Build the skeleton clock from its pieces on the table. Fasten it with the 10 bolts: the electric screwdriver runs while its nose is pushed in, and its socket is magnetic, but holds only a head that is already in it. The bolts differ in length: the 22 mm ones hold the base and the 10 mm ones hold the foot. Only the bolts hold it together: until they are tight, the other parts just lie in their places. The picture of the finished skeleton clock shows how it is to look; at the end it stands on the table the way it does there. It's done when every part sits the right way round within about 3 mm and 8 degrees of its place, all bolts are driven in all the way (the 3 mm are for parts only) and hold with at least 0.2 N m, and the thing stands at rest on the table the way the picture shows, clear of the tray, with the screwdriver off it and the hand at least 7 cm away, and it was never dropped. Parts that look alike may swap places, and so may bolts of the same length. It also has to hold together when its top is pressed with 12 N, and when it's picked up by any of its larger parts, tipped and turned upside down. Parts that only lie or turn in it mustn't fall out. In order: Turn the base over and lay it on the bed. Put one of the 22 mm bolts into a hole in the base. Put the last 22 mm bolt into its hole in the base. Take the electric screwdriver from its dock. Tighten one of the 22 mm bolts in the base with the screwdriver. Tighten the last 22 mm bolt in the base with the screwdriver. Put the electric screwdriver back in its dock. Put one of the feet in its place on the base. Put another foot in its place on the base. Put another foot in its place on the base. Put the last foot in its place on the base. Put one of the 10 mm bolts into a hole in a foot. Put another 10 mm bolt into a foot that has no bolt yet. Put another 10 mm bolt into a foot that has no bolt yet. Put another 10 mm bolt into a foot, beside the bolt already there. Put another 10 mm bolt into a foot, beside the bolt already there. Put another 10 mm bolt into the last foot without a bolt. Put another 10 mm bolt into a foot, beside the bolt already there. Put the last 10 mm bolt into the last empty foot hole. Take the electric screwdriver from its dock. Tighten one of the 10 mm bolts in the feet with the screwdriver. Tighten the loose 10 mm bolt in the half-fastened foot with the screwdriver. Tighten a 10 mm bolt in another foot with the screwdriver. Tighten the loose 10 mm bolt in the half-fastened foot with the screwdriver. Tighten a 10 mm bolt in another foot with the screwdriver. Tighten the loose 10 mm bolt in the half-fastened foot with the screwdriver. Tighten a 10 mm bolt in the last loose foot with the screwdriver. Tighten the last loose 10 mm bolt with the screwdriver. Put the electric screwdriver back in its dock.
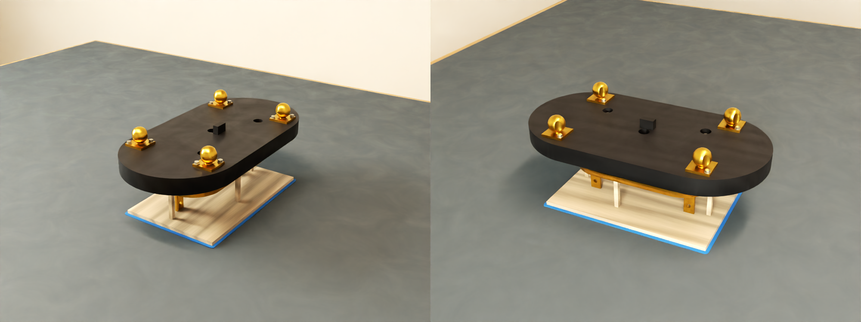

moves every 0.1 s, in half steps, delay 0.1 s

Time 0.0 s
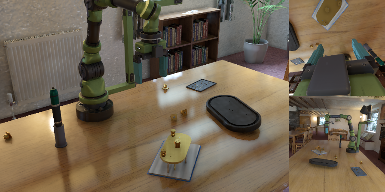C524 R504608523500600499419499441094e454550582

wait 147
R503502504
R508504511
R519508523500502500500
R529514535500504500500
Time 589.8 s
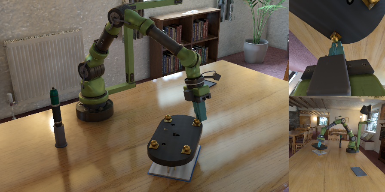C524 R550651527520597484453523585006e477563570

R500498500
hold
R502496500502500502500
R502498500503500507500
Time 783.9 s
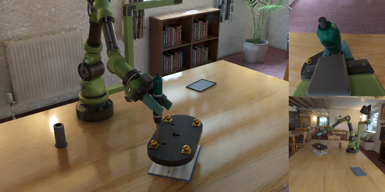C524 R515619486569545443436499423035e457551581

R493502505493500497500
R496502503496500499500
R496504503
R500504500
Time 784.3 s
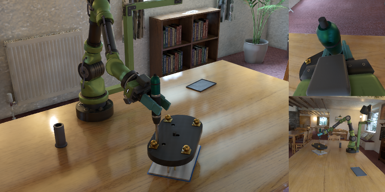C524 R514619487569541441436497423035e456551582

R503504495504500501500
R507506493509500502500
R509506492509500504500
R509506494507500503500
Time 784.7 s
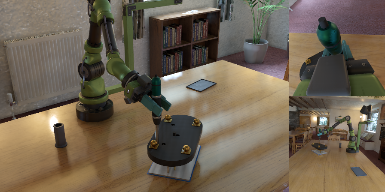C524 R514620485569544442436499423035e457551581

R506506497504500501500
R502504500
hold
R500506500
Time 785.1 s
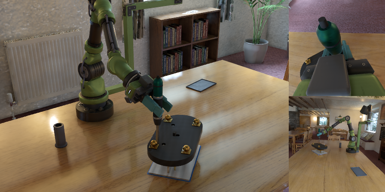C524 R515620485568547443436499423035e458552580

R502506500
R502506500
R502508502
R502510502
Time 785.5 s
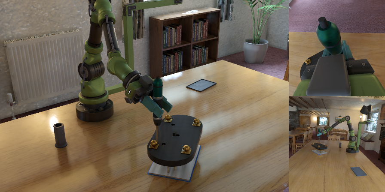C524 R515620485568547443436500423035e458552580

hold
R502510500
hold
hold
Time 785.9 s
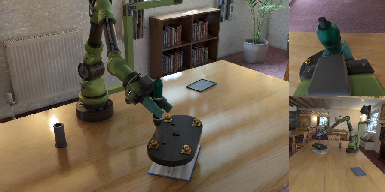C524 R515621485568547443436500423035e458552580

hold
hold
hold
hold
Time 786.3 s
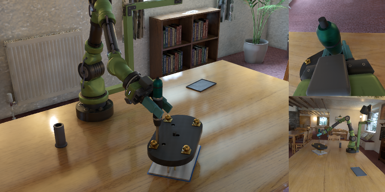C524 R515621484568547443436500423035e458552580

hold
hold
hold
hold
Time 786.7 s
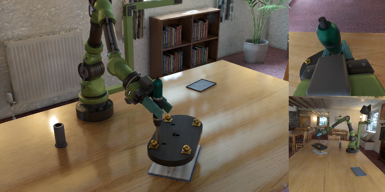C524 R515621484568547443436500423035e458552580

R502506502
R502502500
R502496500
R500490500
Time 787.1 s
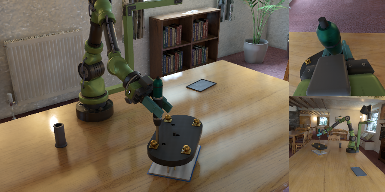C524 R515620484568547443436500423035e458552580

R500490500
R500488500
R500492500
hold
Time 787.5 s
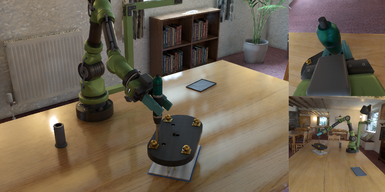C524 R515619484568547443436500423035e457551581

hold
R500498500
hold
hold
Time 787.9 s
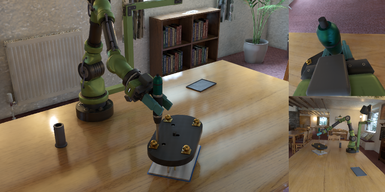C524 R515619484568547443436500423035e457551581

hold
hold
hold
hold
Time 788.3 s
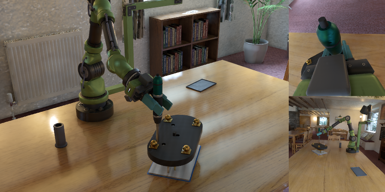C524 R515618484568547443436500423035e457551581

hold
hold
hold
hold
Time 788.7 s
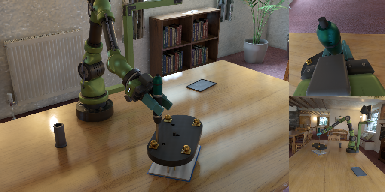C524 R515618484568547443436500423035e457551581

hold
hold
hold
hold
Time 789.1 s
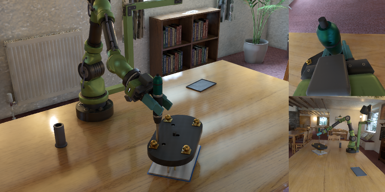C524 R515618484568547443436500423035e457551581

hold
hold
hold
hold
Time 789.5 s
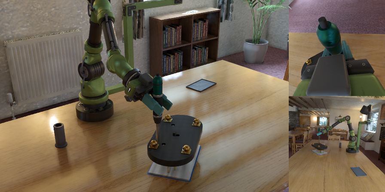C524 R515618484568547443436500423035e457551581

hold
hold
hold
hold
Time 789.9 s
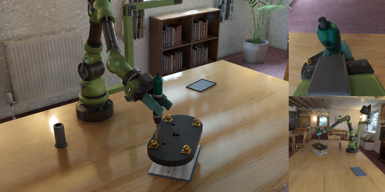C524 R515618484568547443436500423035e457551581

hold
hold
hold
hold
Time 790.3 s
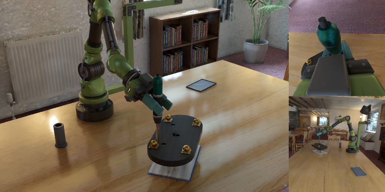C524 R515618484568547443436500423035e457551581

hold
hold
R498498502498500498500
R497498505
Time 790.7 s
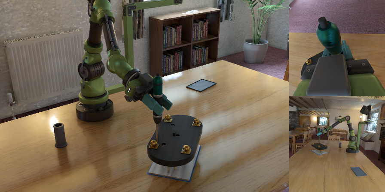C524 R515618484568546443436500423035e457551581

R497500507495500497500
R498500509493500497500
R496498509493500497500
R496498509493500497500
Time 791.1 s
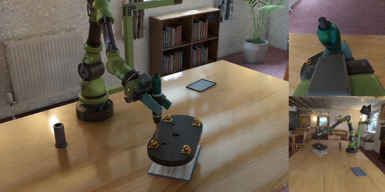C524 R514618486569543441436498423035e457551582

R496498509493500495500
R496498509493500495500
R496498509493500497500
R496500509493500497500
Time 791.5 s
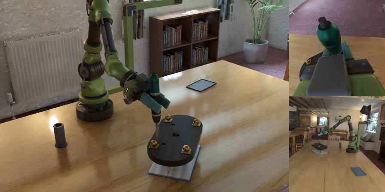C524 R513618488570537439436496423035e456551583

R496500509493500497500
R495500507493500497500
R497502505
R500504500
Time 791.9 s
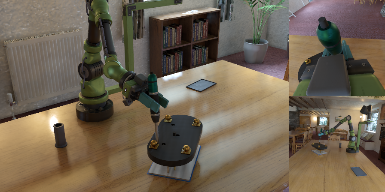C524 R512619490571533438436494423035e455550583

R505504495505498503500
R508504488511500504500
R509506484513500506500
R511506482516500507500
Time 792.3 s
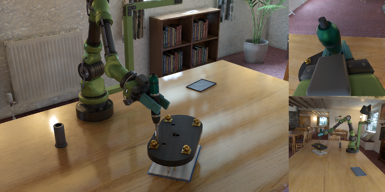C524 R513619488570538440436496423035e456551583

R509506482513500506500
R508504486511500504500
R505504493
hold
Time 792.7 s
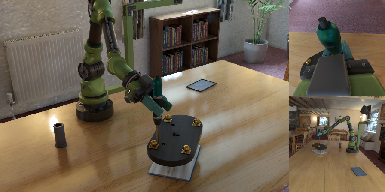C524 R515620485568546443436499423035e458552580

hold
R500504500
hold
R502506500
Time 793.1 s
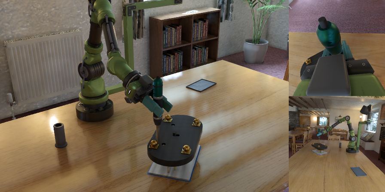C524 R515620485568547444436500423035e458552580

R502506500
R502506500
R500508500
hold
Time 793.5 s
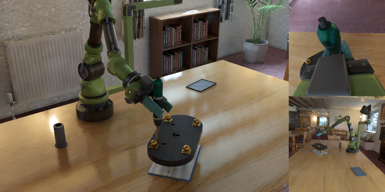C524 R515621484568547444436500423035e458552580

R500508500
hold
R502508502
hold
hold
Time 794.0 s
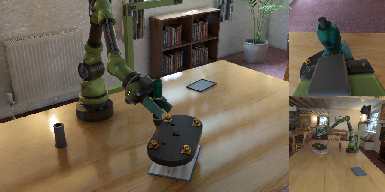C524 R515621485568547443436500423035e458552580

hold
hold
hold
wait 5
R502508500
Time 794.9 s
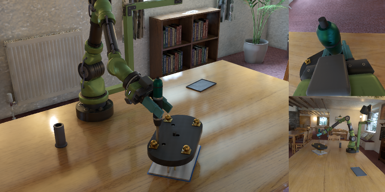C524 R515621485568547443436500423035e458552580

hold
R502510500
hold
hold
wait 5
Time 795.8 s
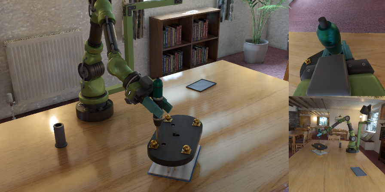C524 R515621485568547443436500423035e458552580

hold
R502508502
R500504502
R500496502
R500490500
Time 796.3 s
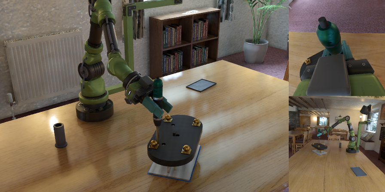C524 R515621485568546443436499423035e458552580

R500490500
R498490500
R498492500
hold
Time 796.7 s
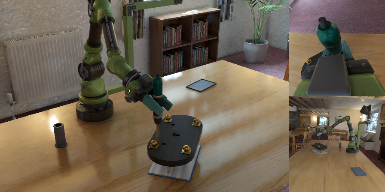C524 R515619485569546444436500423035e457551581

hold
hold
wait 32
R502498498
R503500495
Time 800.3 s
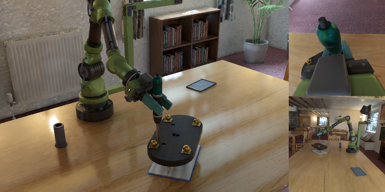C524 R515619485568546443436500423035e457551581

R505502493
R504502491
R504502491
R501506496
